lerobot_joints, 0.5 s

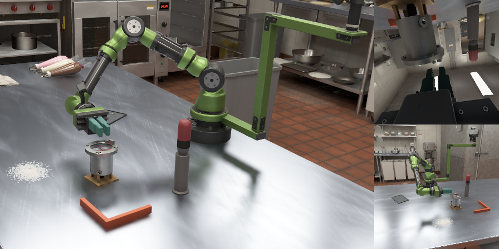R joints 41 58 31 94 32 93 12, 451 78 131, 8 100 -3, -100 8 0, 11. Camera 1037 1230 657, -57 -74 -36, -81 59 6
{"j1.pos": 40.6, "j2.pos": 57.9, "j3.pos": 31.4, "j4.pos": 94.3, "j5.pos": 31.7, "j6.pos": 93.0, "j7.pos": 11.6, "grip.pos": 12}

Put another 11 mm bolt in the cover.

{"j1.pos": 42.5, "j2.pos": 36.6, "j3.pos": 23.3, "j4.pos": 110.0, "j5.pos": 41.1, "j6.pos": 77.8, "j7.pos": 20.0, "grip.pos": 16}
